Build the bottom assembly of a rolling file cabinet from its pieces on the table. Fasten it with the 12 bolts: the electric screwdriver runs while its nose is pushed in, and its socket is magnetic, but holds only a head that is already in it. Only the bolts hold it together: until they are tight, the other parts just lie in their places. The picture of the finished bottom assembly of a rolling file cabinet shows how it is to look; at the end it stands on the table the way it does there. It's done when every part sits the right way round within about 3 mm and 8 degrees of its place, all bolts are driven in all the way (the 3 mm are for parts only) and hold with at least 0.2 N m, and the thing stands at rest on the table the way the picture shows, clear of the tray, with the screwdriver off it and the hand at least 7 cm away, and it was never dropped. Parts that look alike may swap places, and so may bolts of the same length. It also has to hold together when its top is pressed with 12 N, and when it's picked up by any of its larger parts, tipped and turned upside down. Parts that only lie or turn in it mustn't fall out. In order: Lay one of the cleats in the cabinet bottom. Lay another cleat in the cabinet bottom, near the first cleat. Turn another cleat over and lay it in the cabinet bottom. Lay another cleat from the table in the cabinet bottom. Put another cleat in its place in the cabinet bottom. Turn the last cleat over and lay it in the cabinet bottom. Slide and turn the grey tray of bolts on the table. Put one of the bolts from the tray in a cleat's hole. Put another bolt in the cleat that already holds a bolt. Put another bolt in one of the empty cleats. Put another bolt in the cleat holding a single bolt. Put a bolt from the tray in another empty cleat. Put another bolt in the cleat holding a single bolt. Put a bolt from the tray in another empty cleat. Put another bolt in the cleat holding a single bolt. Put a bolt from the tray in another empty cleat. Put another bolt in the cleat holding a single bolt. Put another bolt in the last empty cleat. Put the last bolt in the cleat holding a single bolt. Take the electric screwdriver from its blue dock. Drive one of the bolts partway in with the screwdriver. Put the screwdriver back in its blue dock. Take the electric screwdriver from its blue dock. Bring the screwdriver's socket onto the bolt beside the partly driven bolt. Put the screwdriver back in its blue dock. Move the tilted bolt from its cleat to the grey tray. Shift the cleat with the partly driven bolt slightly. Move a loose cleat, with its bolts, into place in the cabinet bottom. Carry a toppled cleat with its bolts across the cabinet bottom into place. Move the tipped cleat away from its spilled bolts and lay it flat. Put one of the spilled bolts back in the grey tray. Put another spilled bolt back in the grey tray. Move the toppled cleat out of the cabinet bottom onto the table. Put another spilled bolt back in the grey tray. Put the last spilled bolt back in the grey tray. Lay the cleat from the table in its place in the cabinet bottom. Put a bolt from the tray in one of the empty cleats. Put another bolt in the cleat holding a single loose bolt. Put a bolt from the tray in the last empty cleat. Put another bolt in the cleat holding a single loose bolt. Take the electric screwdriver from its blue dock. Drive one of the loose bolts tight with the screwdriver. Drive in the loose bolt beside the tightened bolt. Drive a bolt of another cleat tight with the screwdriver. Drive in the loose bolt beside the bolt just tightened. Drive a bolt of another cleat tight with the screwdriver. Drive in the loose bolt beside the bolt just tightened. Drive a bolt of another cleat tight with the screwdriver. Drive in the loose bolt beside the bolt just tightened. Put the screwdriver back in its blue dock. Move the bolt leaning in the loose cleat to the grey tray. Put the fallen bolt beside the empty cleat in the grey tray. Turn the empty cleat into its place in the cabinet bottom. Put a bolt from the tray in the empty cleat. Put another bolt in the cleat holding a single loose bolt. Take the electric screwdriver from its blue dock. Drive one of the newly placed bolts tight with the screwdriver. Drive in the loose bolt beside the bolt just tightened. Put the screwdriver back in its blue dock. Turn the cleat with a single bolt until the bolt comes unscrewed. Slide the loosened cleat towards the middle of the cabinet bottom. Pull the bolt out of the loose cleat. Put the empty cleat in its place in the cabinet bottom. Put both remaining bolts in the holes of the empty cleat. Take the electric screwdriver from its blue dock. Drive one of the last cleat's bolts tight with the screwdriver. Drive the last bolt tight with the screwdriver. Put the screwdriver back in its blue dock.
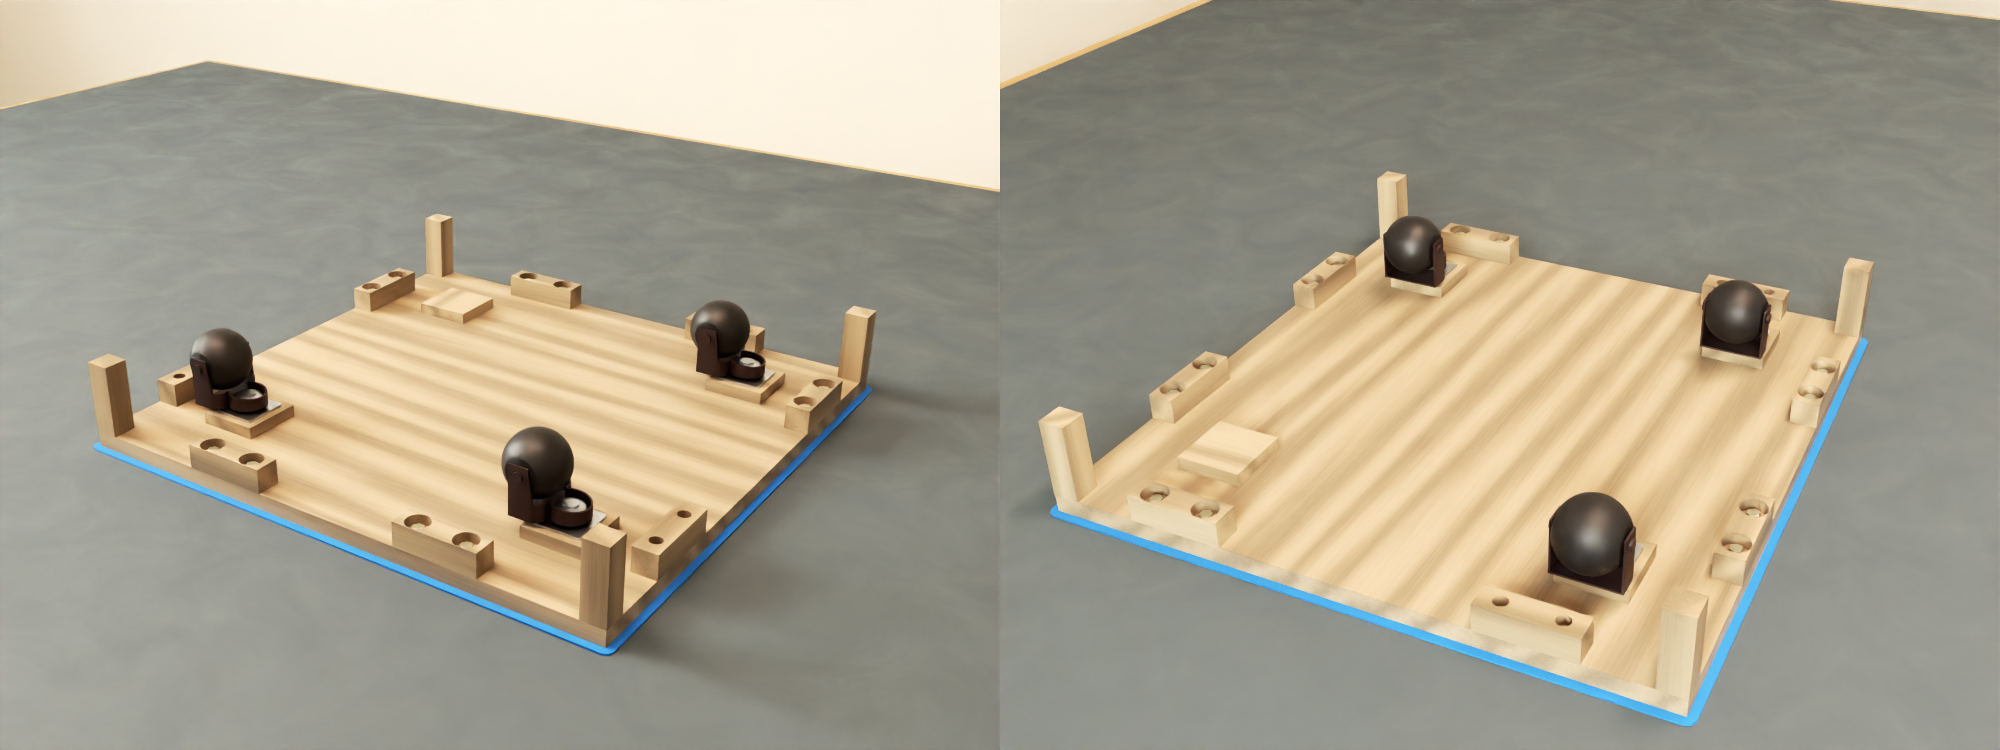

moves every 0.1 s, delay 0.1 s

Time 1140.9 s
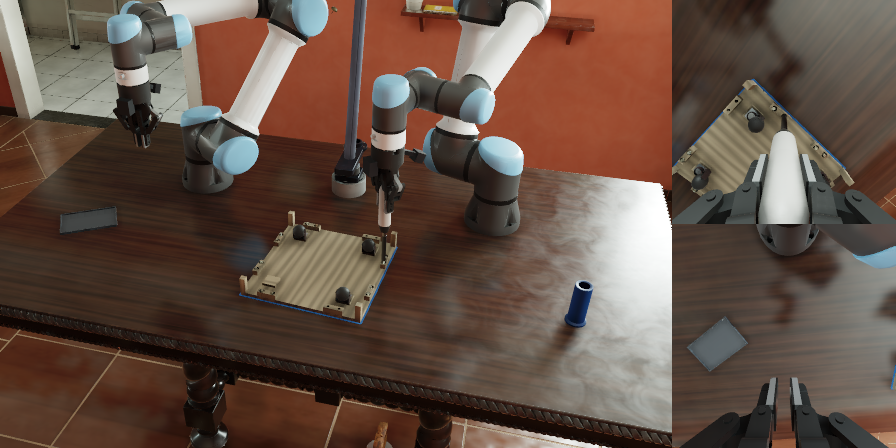C534 R381702640500600500594500466011 L530719594500600500542500409029

L501500501499500502500
L501500501499500502500
hold
L501499500500500501500
hold
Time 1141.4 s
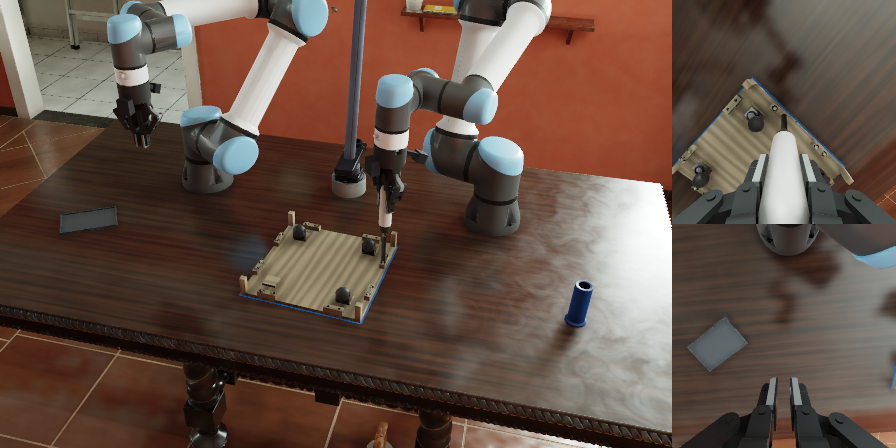C534 R381702640500600500594500466011 L531719594498600499542500409029

hold
hold
hold
hold
hold
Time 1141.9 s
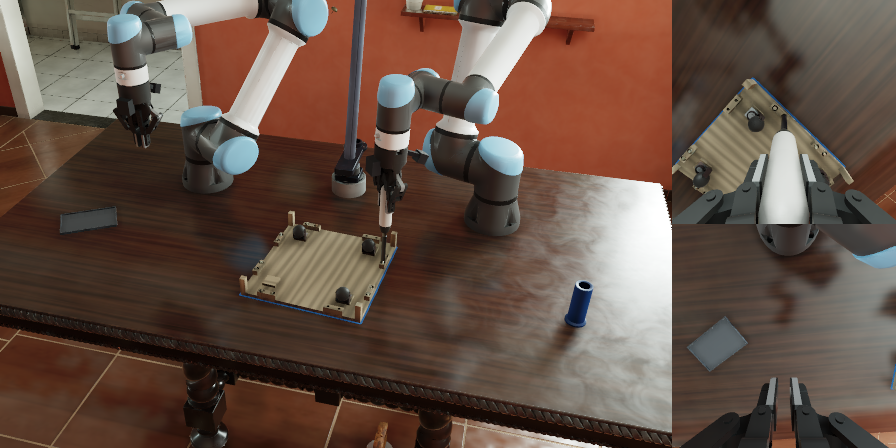C534 R381702640500600500594500466011 L531719594497600499542500409029

hold
hold
hold
hold
hold
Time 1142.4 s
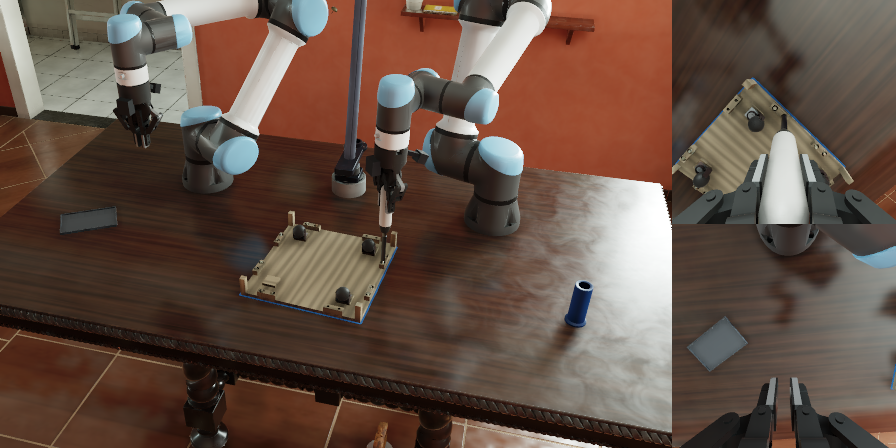C534 R381702640500600500594500466011 L531719594497600499542500409029

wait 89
L501499501
L501500501
L501501500
L500502500
L500502500
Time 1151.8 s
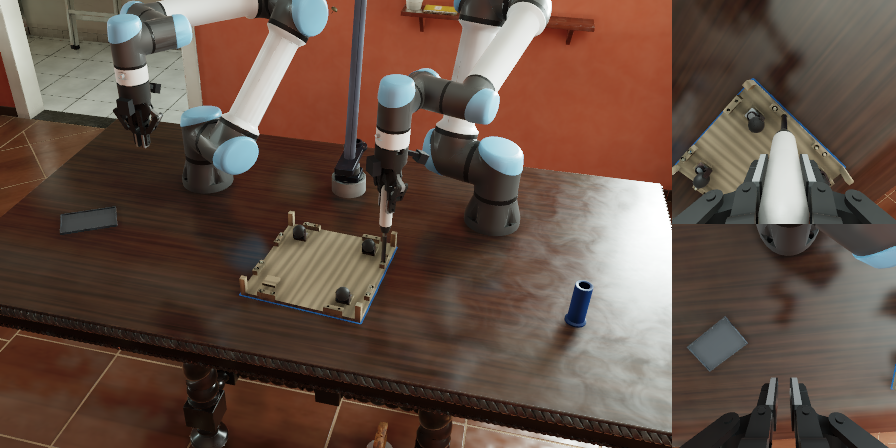C534 R381702640500600500594500466011 L531720594497600499542500409029

hold
hold
hold
hold
hold
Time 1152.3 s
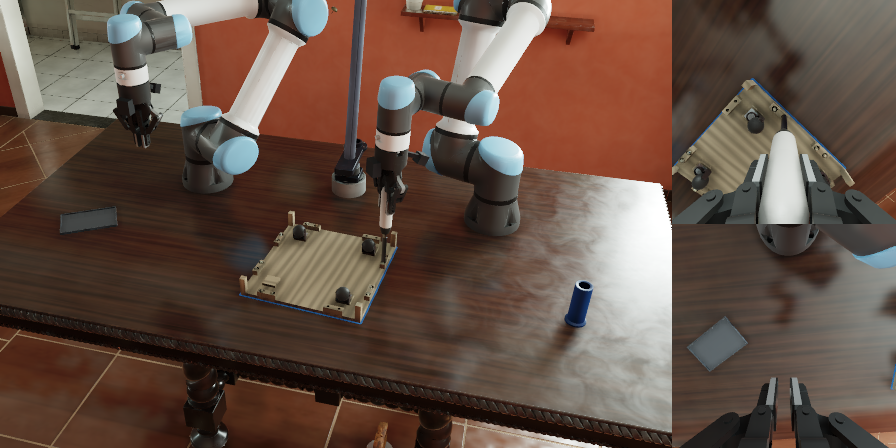C534 R381702640500600500594500466011 L531720594497600499542500409029

hold
hold
hold
hold
hold
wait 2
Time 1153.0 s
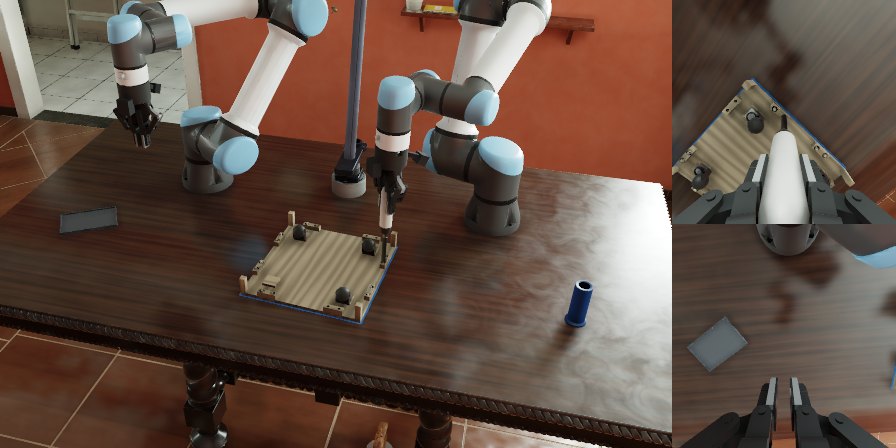C534 R381702640500600500594500466011 L531720594497600499542500409029

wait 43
L500502501
L500507501
L500509500
L500509500
L501506501
hold
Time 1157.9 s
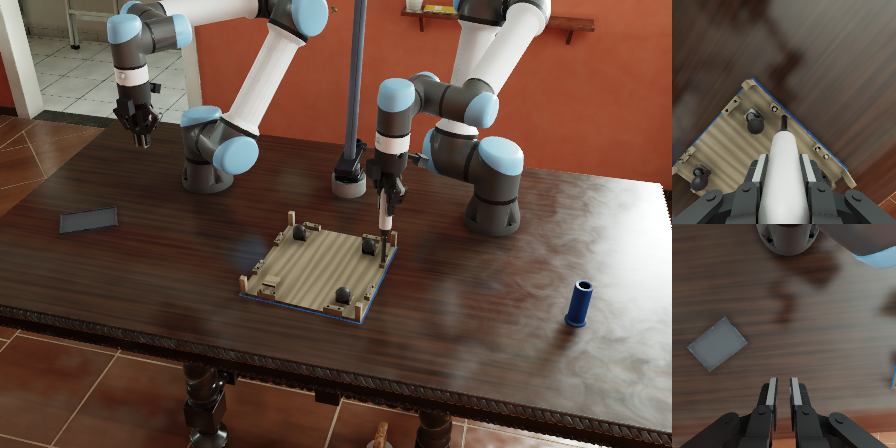C534 R381702640500600500594500466011 L531722594497600500542501409029

hold
hold
hold
hold
hold
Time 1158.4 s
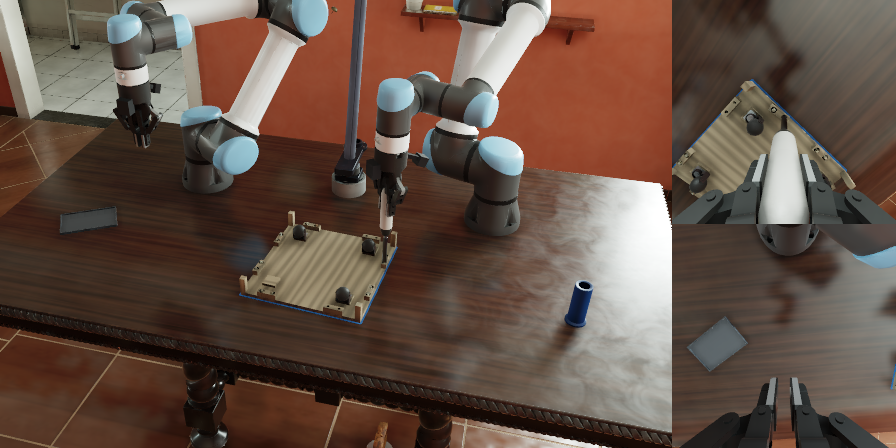C534 R381702640500600500594500466011 L531722594498600499542500409029

hold
hold
hold
L500506501
hold
